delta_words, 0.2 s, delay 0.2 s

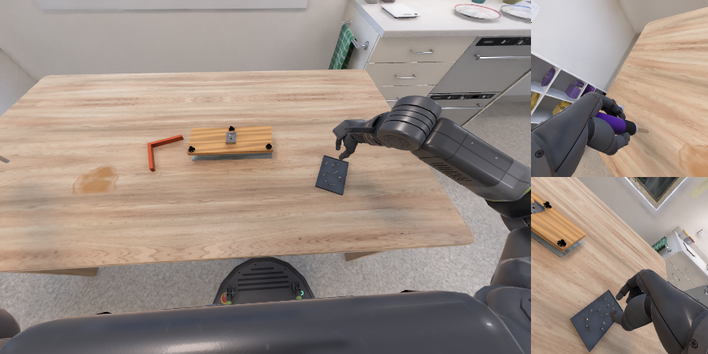R 225 407 343, 0 100 0, -7 0 100, 10, tips 15 29 124, 15 64 125, 6 44 74, -10 40 66, -21 39 59. L -750 275 316, 5 99 -9, 90 -8 -42, 23, tips 16 -28 124, 23 -66 125, 6 -66 124, -10 -42 56, -22 -42 51. Base. Head -3 53. Camera 550, 1 85 53, 100 -1 0

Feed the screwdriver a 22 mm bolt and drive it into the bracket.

R right 3 down 1 tipaway 0 open 1t500501500i501500501m500500500r500500499l500500499 L right 3 up 3 tipaway 0 close 15t501479493i499510497m500510496r500500500l501500501 B500500500
